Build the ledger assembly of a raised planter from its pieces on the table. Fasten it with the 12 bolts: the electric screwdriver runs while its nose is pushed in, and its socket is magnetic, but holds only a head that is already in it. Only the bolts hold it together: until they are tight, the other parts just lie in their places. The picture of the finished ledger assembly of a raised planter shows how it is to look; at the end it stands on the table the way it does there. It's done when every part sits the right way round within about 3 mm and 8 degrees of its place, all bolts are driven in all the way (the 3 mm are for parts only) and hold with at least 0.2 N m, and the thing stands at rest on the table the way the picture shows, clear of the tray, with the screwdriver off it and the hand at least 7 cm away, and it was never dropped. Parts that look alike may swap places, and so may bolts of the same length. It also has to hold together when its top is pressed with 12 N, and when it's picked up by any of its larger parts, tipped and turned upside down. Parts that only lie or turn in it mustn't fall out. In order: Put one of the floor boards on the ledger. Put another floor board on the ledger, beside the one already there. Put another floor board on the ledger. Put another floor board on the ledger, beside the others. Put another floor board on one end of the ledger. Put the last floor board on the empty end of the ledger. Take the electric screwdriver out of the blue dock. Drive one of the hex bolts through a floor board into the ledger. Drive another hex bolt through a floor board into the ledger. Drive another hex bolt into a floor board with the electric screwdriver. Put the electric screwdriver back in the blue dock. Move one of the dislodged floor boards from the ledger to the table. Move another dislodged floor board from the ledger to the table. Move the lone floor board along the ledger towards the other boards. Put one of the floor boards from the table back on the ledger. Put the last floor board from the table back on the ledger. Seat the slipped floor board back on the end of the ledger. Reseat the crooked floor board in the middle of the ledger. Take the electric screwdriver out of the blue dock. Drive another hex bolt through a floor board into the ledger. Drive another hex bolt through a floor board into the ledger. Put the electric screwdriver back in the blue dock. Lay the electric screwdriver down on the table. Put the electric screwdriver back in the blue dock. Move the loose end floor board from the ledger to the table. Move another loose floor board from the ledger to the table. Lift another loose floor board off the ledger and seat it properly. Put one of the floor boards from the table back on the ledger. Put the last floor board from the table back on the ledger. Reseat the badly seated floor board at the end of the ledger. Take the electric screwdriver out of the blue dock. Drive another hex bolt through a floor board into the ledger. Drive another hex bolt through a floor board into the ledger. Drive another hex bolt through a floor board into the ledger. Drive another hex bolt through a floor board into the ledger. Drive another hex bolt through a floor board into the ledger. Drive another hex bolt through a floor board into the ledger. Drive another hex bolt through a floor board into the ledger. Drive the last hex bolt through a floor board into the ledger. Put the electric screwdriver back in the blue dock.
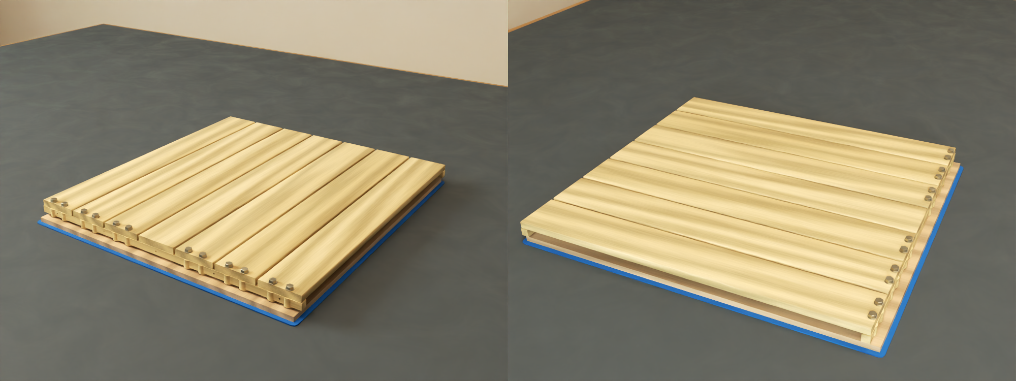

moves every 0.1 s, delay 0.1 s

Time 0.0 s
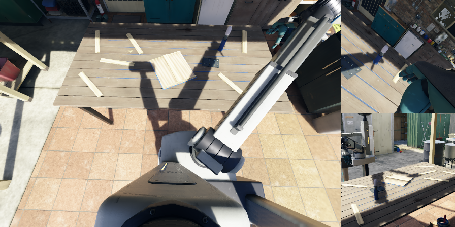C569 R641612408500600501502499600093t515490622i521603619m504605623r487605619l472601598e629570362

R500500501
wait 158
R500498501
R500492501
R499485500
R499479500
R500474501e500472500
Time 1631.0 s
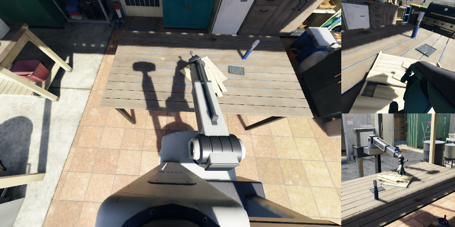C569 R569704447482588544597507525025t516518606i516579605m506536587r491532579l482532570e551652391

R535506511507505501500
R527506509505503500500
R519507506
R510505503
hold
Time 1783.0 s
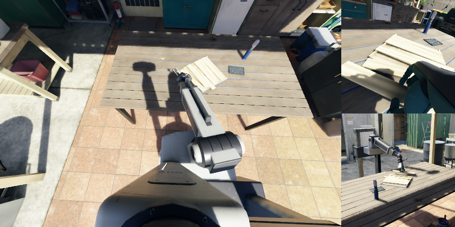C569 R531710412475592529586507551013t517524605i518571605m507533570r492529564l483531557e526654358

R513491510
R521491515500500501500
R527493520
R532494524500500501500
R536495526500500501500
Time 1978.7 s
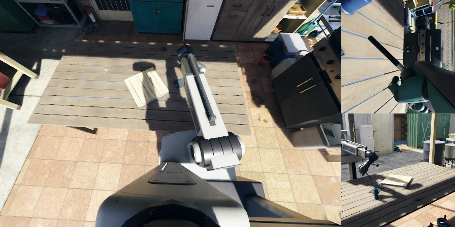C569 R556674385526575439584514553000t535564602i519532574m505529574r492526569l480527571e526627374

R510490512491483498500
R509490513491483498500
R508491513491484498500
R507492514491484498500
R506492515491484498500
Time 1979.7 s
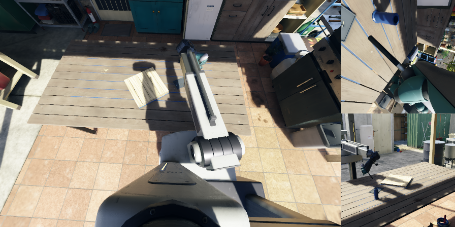C569 R564665401567549444543536583000t535564602i519532574m505529574r492526569l481527570e524625381

R499497518489485499500
R498499519489485499500
R497500519489485499500
R497501519489485499500
R496501518489485499500
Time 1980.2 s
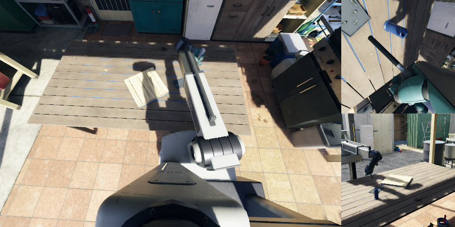C569 R562664412584534457519556581000t535564602i519532574m505529574r492526569l481527570e522626388

R495502519489485500500
R494504519489485500500
R492506518489486500500
R490507517488485500500
R490508517488485501500
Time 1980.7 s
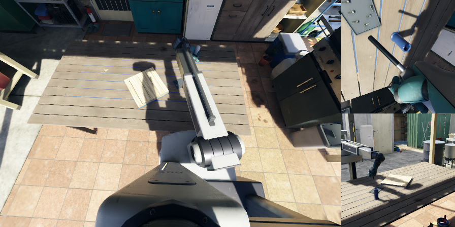C569 R558667423594525476499573569000t535564602i519532574m505529574r492526569l481527570e518628394

R490509515489485501500
R489512514489485501500r499503484
R488515514489485501500
R487519513489485501500
R486523512490484501500
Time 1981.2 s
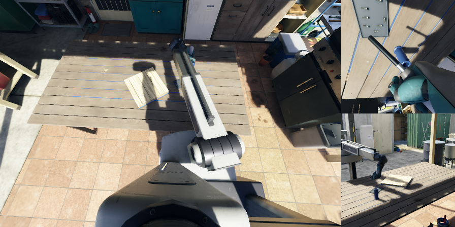C569 R552674430597522495483585551000t535564602i519532574m505529574r492526569l480527570e514634398

R485526512490484501500
R484530511490484501500
R484532510490484501500
R482533509490484502500
R481536507490484502500
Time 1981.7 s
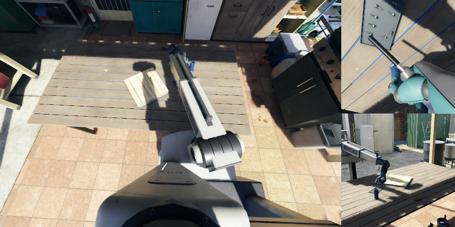C569 R542691437595523520472592526000t535564602i519532574m505529574r492526569l480527570e508647399

R481538505491484501500
R483535505492485501500
R486529504493487502500
R492523503496491502500
R498517501498496501500
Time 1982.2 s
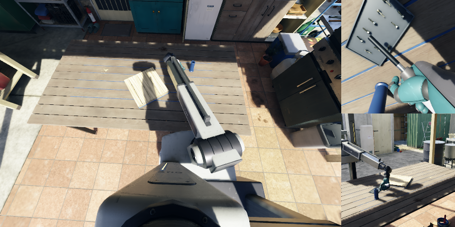C569 R534708440588527540468594506000t535564602i519532574m505529574r492526569l480527570e504660399

R500509501
R501502500
hold
hold
Rr500503484
hold
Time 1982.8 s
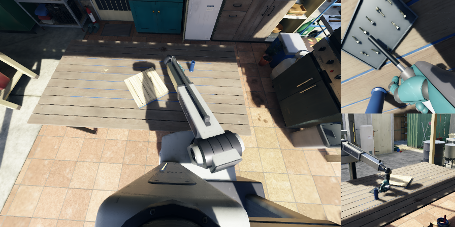C569 R533711440587528540467594505000t535564602i519532574m505529574r492526569l480527570e504662399

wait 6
Rr499503484
hold
hold
R502500499500500501500
R503501498500501501500
R503501497501502501500
R502501497
R502501498
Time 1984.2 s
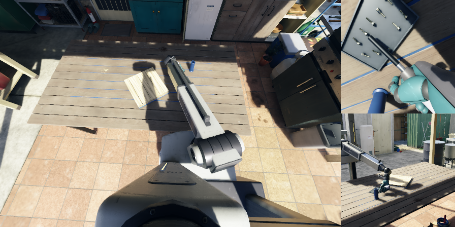C569 R534711439588528539467594507000t535564602i519532574m505529574r492526569l480527570e505663398

R502502499
Rl502500479
R501501499
R501501499r500503484
R501501500
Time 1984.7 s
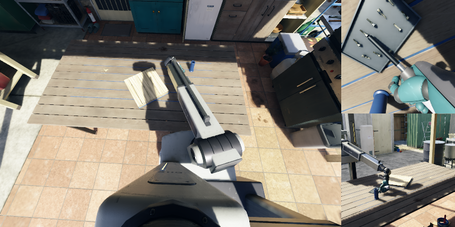C569 R535712438588528539467594507000t535564602i519532574m505529574r492526569l480527570e505663398

R501501500
hold
R501500500
R501501500
hold
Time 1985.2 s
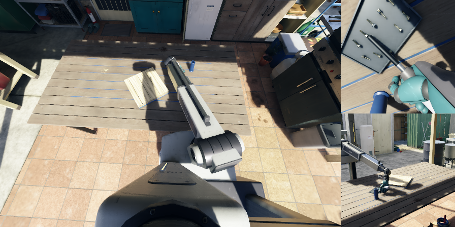C569 R535713438588528539467594507000t535564602i519532574m505529574r492526569l480527570e505664398

R501501500
R501501501
R502502501t498502499
Rr499503484
R501500500500500500500
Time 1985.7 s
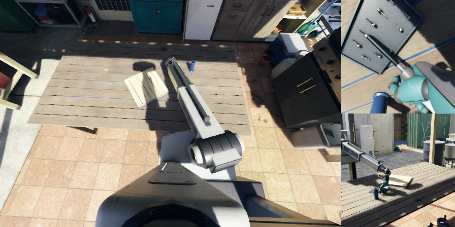C569 R535714439588528539467594506000t535564602i519532574m505529574r492526569l480527570e505665398

Rt498503499
R501499500501500501500
hold
hold
Rt498503498
hold
Rt498504498
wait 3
Rl503500479
Ri500499499
Rt497504498
hold
Rl502500479
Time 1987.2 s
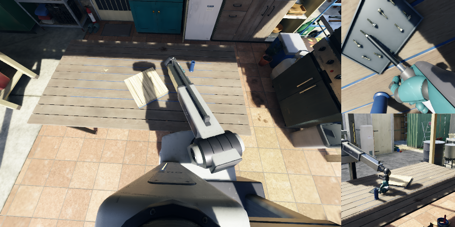C569 R535714438588529539467594506000t534565602i518532574m505529574r492526569l481527570e506664398

R500500501t498503497
Rr500503484
R501499499
R501499498
R502500498
R502500497t499503499
R503499495l502499480
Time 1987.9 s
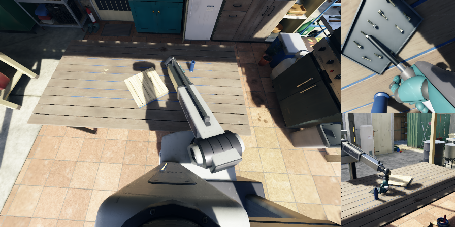C569 R535714438588529539467594506000t534566601i518532574m505529574r492526569l481527570e506664397

R504499494
R504499493t499503499
R504500493
R503500496
hold
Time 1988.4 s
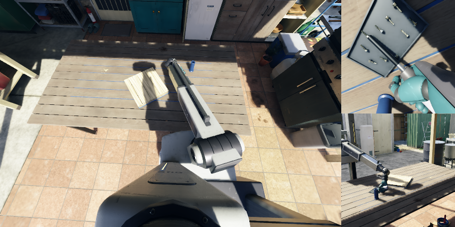C569 R536713434588529539467594506000t534565602i518532574m505529574r492526569l480527570e507664394

R501500499l502500480
hold
Rr499503484
hold
hold
Rt498503497
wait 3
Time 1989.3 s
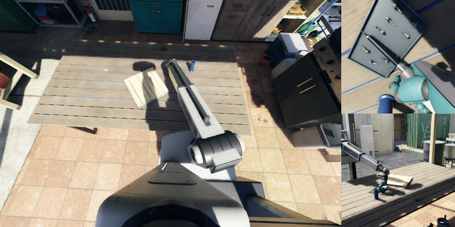C569 R537713434588529538467594506000t534566601i518532574m505529574r491526569l480527570e507664394

hold
Rt499502499
hold
Rt499502500r500503484
R501500501l503500479
R501500502501500501500
R505499501501503501500
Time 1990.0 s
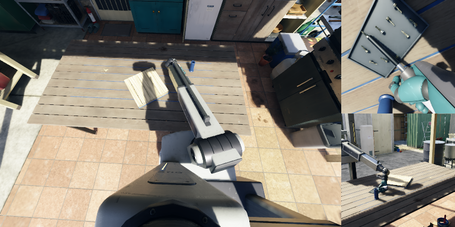C569 R537714434588529538467594506000t534565602i518532574m505529574r492526569l481527570e507664394

R509498499501507500500
R507499498
R503499497
R501499498500500501500
Rl502500480
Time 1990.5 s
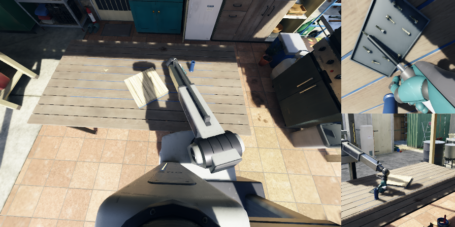C569 R539713433590528533467594509000t534565602i518532574m505529574r492526569l481527570e508664395

Rt499503498
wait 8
Rt498504498
hold
hold
hold
Rt498503498r499502483l502499480
hold
hold
hold
hold
hold
hold
Rt499502498l502500480
hold
hold
Rt499502499
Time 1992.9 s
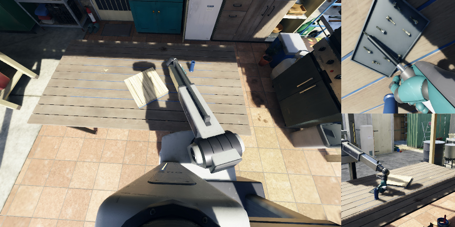C569 R539713433590529532467594509000t534566601i518532574m505529574r491526569l480527570e508664395

Rr500503484
R502500500500501500500
R504500499500502500500
R504500498500503502500
R502502499499500506500t499502500
R500503500498497509500
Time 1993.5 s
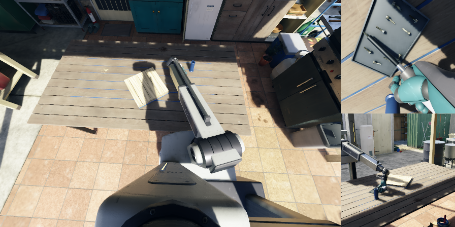C569 R540714433590532530464593509000t535565601i518532574m505529574r492526569l480527570e510663396

R499504501498495511500
R500503501499496509500l503500480
R502500499500500500500t499503498
R503497498502503493500
R503496498503504489500
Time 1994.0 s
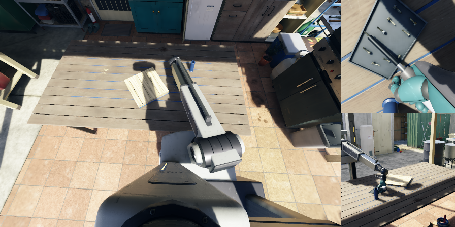C569 R540714433588537531459591507000t535565602i518532574m505529574r492526569l481527570e512662396

R503495498504504488500
R503495498504504488500l502500480
R502495498503504489500
R502495498503504489500
R502495497504504488500
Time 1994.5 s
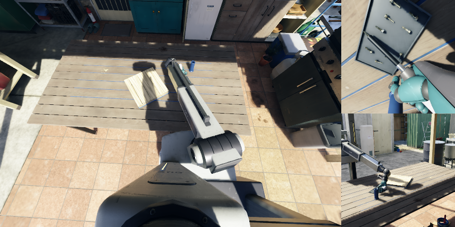C569 R541711432596516524480597515000t535565602i518532574m505529574r492526569l480527570e504667397

R501495497504504488500t499503498
R501495498503504489500
R502495498503504489500
R501495498503504488500
R500495497504504488500
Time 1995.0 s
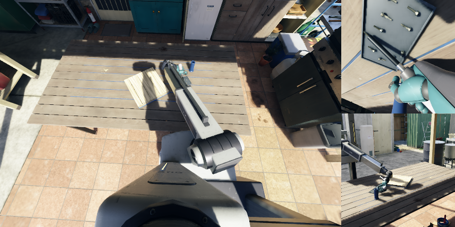C569 R541707431598493516503598521000t535565602i518532574m505529574r492526569l480527570e498674399

R500495497504504488500t500503498
R501495497503505489500
R501496498502504490500
R500498499502502494500t499503498
hold
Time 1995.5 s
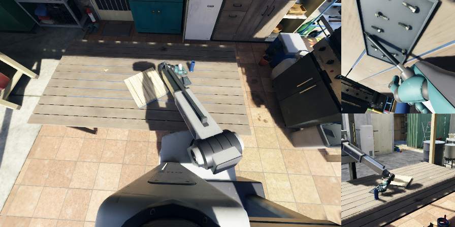C569 R541705430596475508523594524000t536565601i519532574m505529574r492526569l480527570e494680401

hold
hold
hold
hold
Rl502499480
hold
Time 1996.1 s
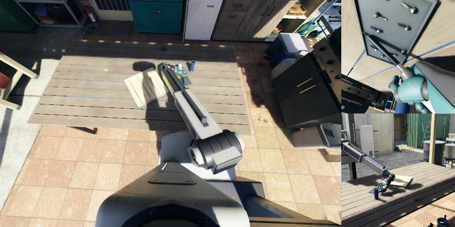C569 R541705430596474508523594524000t536566601i519532574m505529574r492526569l480527570e493680401

hold
Rr499502483
Rl502500480
hold
Rt498503499
hold
hold
hold
hold
Rt499503498
hold
Rr500503484
Rl503500480
hold
hold
hold
hold
Rt499502498
Rl502500480
hold
hold
hold
Rt499502499
hold
hold
Rt499502500
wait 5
Rt499503498
hold
hold
R502500500500499502500
R506502499499501506500
R509503499498502510500
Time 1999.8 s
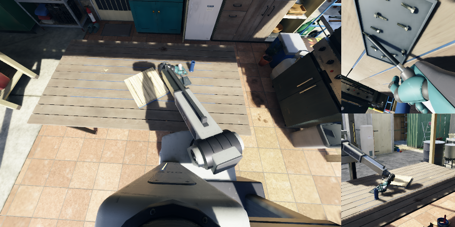C569 R542705429597478507520595524000t535565602i519532574m505529574r492526569l480527570e495679401

R511504500498503513500
R510503500499502512500
R506501500499501507500
R502499501500500503500
R501499500
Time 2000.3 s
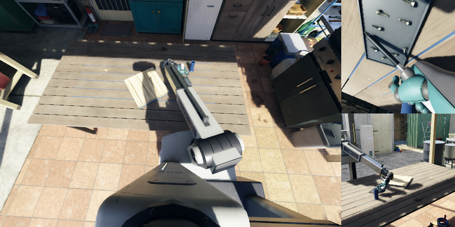C569 R545707429600493503506598521000t535565602i519532574m505529574r492526569l480527570e500673404

R501498499t499503498
Rr499502483
R501499499
R501499499
hold
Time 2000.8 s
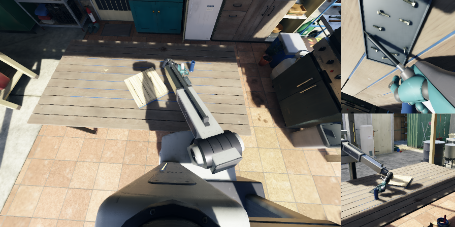C569 R545707429600493503506598521000t535566601i519532574m505529574r491526569l480527570e500673403

R502499499
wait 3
Rt498502498
hold
hold
Rt499502499
hold
Rt499502500
Rr500503484
R501499500
R501498501t499502499
R500497503
R498495504
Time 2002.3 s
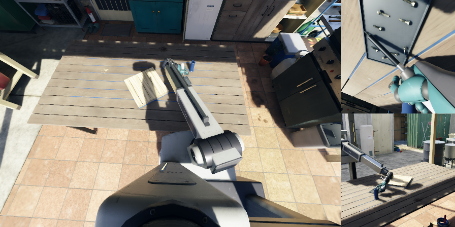C569 R545706429600493503506598521000t535565602i519532574m505529574r492526569l480527570e500673403

R496494505
R493495507
R493497507
Rl501500481
hold
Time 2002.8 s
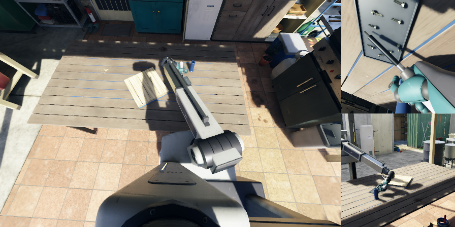C569 R542704432600493504506598521000t535565602i519532574m505529574r492526569l480527570e497671406

hold
Rl502500481
R500500500
Rl502500480
hold
R501499500l502500480
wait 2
Rr499502483
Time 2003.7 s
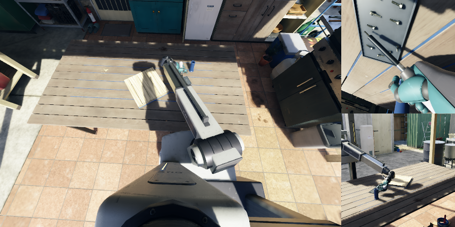C569 R542704432600493504506598521000t535565602i519532574m505529574r492526569l480527570e497671406

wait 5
Rl503500480
hold
hold
hold
Rl502500480
hold
hold
hold
Rr500503484
hold
Rt499502498
hold
hold
hold
hold
Rt499502500
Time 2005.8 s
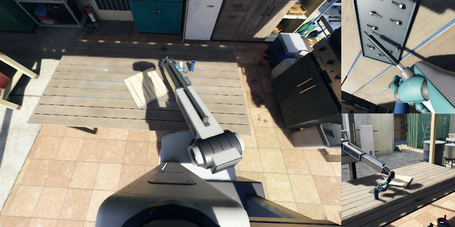C569 R542704432600493504506598521000t535565602i519532574m505529574r491526569l480527570e497671406

hold
Rr499502484
Rt499502499
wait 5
R498496499501499502500
R492490497503497504500
R484485494505495506500t499502498
R475482490507493508500
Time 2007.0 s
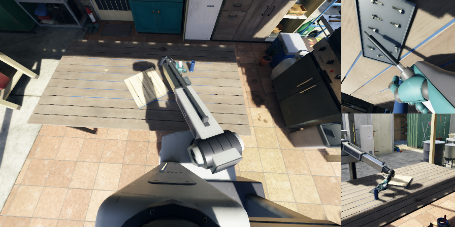C569 R538701431600497508501597525000t535565602i519532574m505529574r491526569l480527570e495666401

R468483486508492510500
R462486481509491511500
R459487479510490511500
R456488478509490511500l502499480
R456489476509491511500
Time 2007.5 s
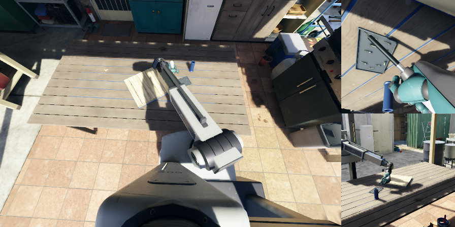C569 R516694422596513526477589539000t535565601i519532574m505529574r491526569l480527570e484654380

R458490475509491511500t499502500
R459490475508491511500
R458489473508491511500r500503484
R459489471509491511500l502500480
R460492469509491511500
